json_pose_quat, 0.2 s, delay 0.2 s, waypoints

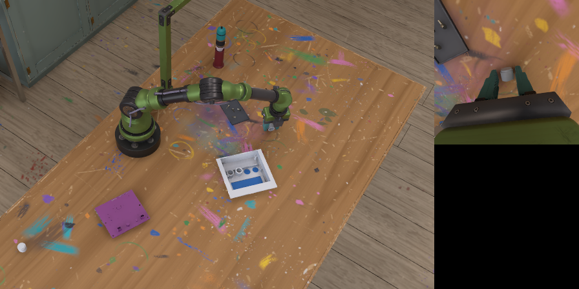R 381 346 22, -14 12 -98, 68 73 0, 38. Camera 841 -889 1657, -29 51 -81, 83 56 6
{"arm": {"position": [0.381, 0.346, 0.022], "rotation": [0.087, -0.365, -0.926, -0.033], "gripper": 0.038}}

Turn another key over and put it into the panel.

{"arm": {"position": [0.386, 0.343, 0.021], "rotation": [0.310, -0.342, -0.879, -0.120]}}
